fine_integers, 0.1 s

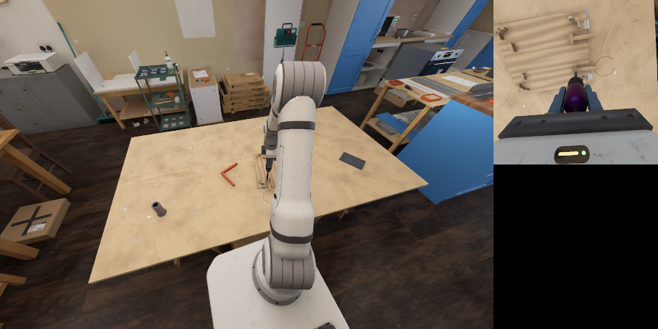R 530 -182 170, -1 -4 -100, -94 33 -1, 35. Base. Head -19 48. Camera -2 125 824, 64 -21 -74, -32 -95 0
53026,-18160,17036,18032,-25394,394,3503,0,0,0,-3237,8364

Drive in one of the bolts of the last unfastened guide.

53282,-17957,17061,17908,-25213,386,28,0,0,5,-3208,8364
